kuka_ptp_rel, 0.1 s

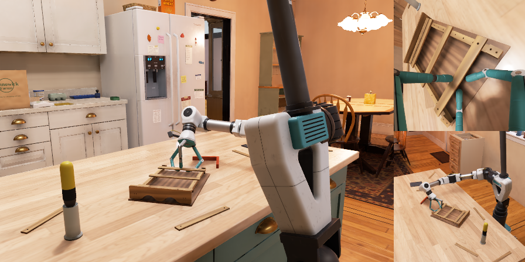R joints 86 38 -65 52 -72 104 -105, 658 -169 9, -33 55 -77, 39 -66 -64, 32, tips 0 -22 167, 19 12 167, -19 11 167. Torso joints 165. Base. Camera -252 647 446, 69 -69 -20, -71 -70 -1

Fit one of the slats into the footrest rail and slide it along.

PTP_REL {A1 -0.05, A2 0.01, A3 0.07, A4 0.54, A5 0.07, A6 -0.15, A7 0.51}
GRIP(27.6)
SET_thumb({thumb_x 0.0, thumb_y 2.6, thumb_z -0.9})
SET_index({index_x -3.0, index_y -1.0, index_z -1.0})
SET_middle({middle_x 3.1, middle_y -2.0, middle_z -0.9})
